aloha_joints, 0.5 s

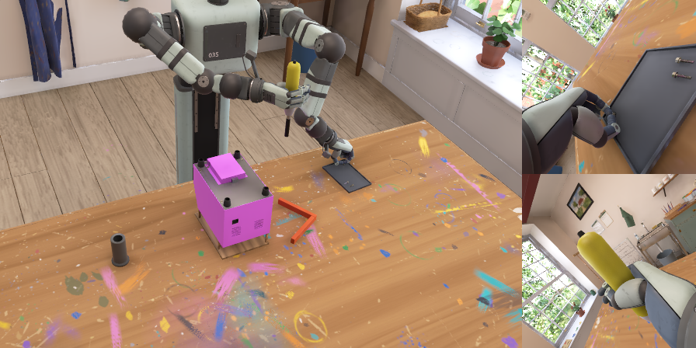R joints 125 21 40 95 -31 16 32, 597 64 445, 2 100 5, 100 -2 0, 0, tips 11 47 97, 17 37 102, 4 33 100, -10 37 101. L joints 102 9 19 102 64 5 84, 419 339 0, 1 11 -99, -5 -99 -11, 0, tips 15 -34 89, 16 -45 91, 6 -38 53, -8 -36 47. Torso joints 720. Base. Camera 1753 -579 1218, -71 32 -63, 37 93 7
[1.777, 0.155, 0.332, 1.777, 1.109, 0.088, 1.474, 0.00, 0.015, -0.034, 0.089, 0.016, -0.045, 0.091, 0.006, -0.038, 0.053, -0.008, -0.036, 0.047, 2.181, 0.374, 0.704, 1.650, -0.544, 0.277, 0.550, 0.00, 0.011, 0.047, 0.097, 0.017, 0.037, 0.102, 0.004, 0.033, 0.100, -0.010, 0.037, 0.101, 0.720, 0.000, 0.000, 0.000]

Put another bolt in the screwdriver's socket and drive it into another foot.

[1.775, 0.157, 0.332, 1.777, 1.104, 0.089, 1.471, 0.00, 0.015, -0.038, 0.087, 0.017, -0.041, 0.089, 0.006, -0.038, 0.053, -0.008, -0.035, 0.047, 2.253, 0.257, 0.797, 1.689, -0.404, 0.400, 0.647, 0.00, 0.016, 0.063, 0.087, 0.015, 0.023, 0.095, 0.005, 0.032, 0.100, -0.010, 0.037, 0.101, 0.720, 0.000, 0.000, 0.000]
